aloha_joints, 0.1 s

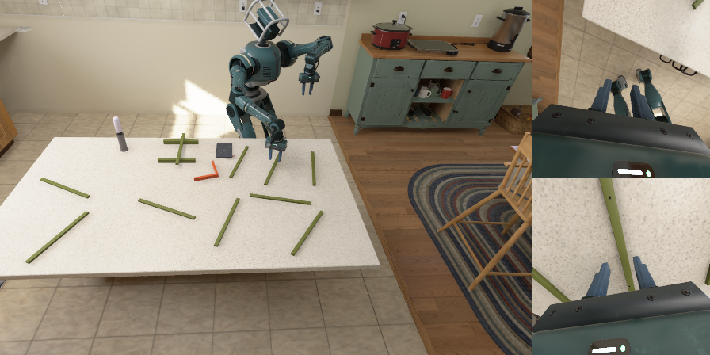R joints 84 51 -97 55 94 -78 69, 556 -450 67, 0 1 -100, -90 -43 -1, 41. L joints 115 8 -98 85 115 -88 40, 429 -30 282, 0 0 -100, -58 -82 0, 34. Torso joints 348. Base. Camera 1463 -1618 1150, -49 59 -64, 74 67 5
[2.005, 0.148, -1.708, 1.488, 2.000, -1.538, 0.692, 0.31, 1.464, 0.883, -1.701, 0.967, 1.642, -1.356, 1.210, 0.38, 0.348, 0.000, 0.000, 0.000]

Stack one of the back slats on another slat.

[2.004, 0.148, -1.708, 1.488, 2.000, -1.538, 0.692, 0.31, 1.393, 0.853, -1.689, 0.884, 1.646, -1.300, 1.157, 0.29, 0.348, 0.000, 0.000, 0.000]
